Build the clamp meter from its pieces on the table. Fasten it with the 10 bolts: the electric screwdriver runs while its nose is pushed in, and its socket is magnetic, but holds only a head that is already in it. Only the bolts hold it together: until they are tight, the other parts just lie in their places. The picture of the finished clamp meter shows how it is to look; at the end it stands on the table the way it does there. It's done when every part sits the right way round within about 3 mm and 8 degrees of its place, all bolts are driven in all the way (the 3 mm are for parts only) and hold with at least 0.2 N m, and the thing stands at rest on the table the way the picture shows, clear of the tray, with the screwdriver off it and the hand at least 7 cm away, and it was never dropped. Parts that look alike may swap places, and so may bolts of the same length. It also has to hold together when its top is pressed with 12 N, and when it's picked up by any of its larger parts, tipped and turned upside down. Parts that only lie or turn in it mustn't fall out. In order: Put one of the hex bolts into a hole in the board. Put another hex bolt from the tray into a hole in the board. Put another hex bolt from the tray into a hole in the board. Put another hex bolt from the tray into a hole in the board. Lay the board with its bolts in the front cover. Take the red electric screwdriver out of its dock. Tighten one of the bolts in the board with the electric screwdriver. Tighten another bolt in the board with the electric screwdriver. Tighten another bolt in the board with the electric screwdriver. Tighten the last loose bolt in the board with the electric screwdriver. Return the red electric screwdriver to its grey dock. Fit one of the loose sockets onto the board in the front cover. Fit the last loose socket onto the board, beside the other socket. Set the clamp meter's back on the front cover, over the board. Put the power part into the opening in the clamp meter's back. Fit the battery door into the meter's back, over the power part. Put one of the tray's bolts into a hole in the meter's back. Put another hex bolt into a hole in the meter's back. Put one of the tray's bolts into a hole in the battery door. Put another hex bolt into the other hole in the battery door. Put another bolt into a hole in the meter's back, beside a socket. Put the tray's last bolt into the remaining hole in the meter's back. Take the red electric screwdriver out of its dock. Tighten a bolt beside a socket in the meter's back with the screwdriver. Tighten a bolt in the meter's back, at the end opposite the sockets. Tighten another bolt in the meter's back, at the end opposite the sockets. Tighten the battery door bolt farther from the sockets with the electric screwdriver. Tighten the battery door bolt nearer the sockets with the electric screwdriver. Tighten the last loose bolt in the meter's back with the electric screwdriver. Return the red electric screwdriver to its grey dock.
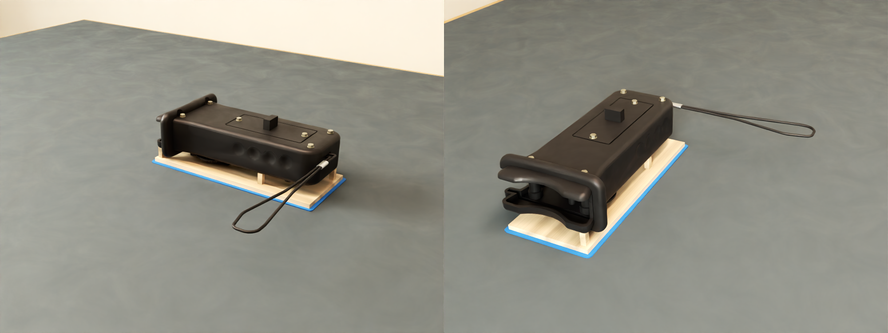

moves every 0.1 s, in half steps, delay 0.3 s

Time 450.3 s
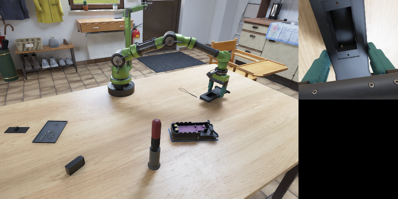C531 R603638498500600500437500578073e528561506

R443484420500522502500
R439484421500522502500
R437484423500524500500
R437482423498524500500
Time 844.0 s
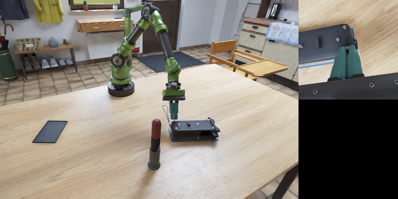C531 R531631420504584446400500492006e502531503

R500504500
R502504500
hold
R502502500
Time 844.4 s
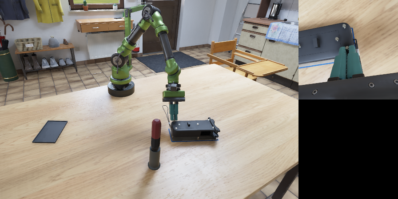C531 R531632420504584446400500492006e503532503

hold
R502502500500498498500
hold
hold
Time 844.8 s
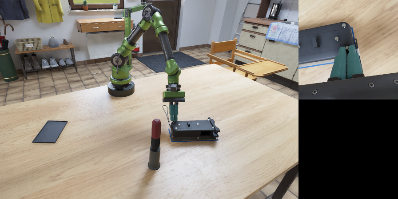C531 R531632420504584446400500492006e503532503

hold
hold
hold
hold
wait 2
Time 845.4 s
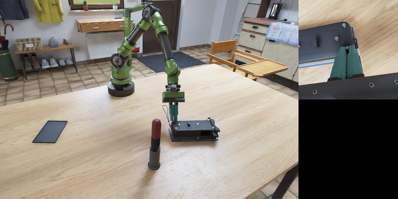C531 R531633420505584446400500492006e503532503

hold
hold
R502500500500500500514
R502500500500500500505
hold
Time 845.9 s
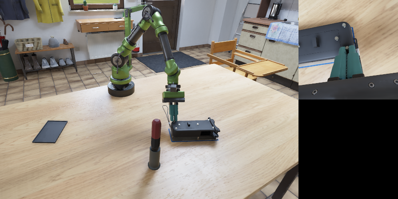C531 R531633420505584446400500492006e503532503

R500500500
hold
hold
hold
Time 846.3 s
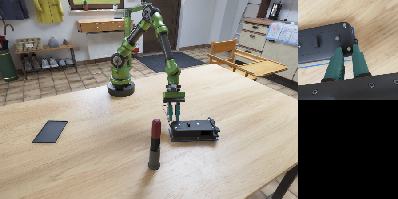C531 R532633420505584446400500492020e503532503

hold
hold
hold
hold
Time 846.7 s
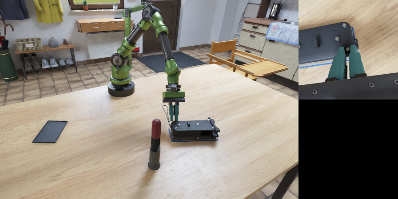C531 R532633420505584446400500492011e503532502

hold
hold
hold
hold
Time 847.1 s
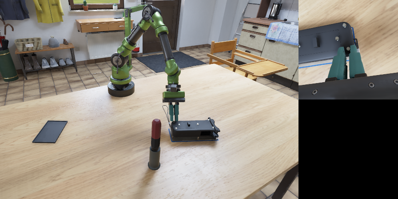C531 R532633420505584446400501492011e503532502

hold
hold
hold
hold
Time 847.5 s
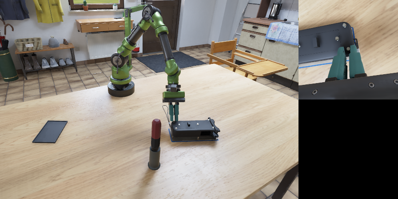C531 R532633420505584446400500492011e503532502

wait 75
R500498500
R500488500
R498474498500500500540
R496464490500502500540
R491458481504506501540
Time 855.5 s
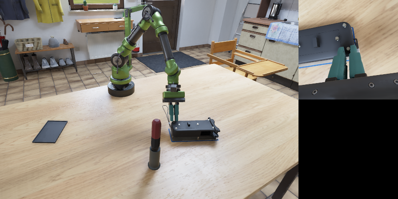C531 R532632420505584446400500492011e503532503

R482454462508512501540e481492483
R475452447510518500540
R472448440512522500534
R470446436512522500500
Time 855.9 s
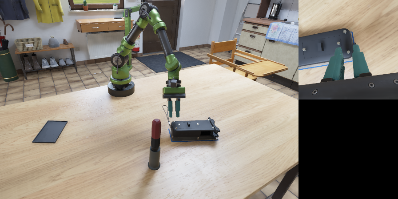C531 R530625418503585447400500494028e499529502

R468444436514522498500
R468444438514522498500
R468442438512522498500
R468444440512522498500
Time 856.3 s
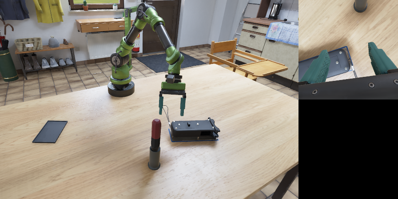C531 R524612403495590457401500511076e496531492

R471444442514522496500
R473452442512520496500
R475482445508514497500
R478512453
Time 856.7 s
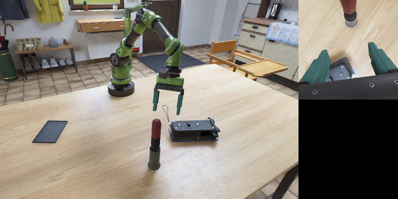C531 R517601391491594466403500526076e496535483

R486524462500502500500
R492522473
R496512486
hold
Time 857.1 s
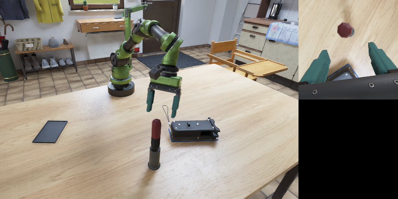C531 R511597379490596473407500536076e494546467

R500500500
hold
hold
hold
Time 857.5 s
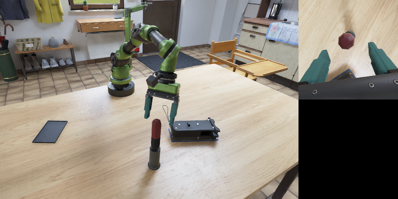C531 R511599376490596473407500536076e494547466

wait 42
R500504498500504500500
R497510496500508500500
R495518493500512500500
R496524488500518500500
R496528486500522500500
R494530485500522500500
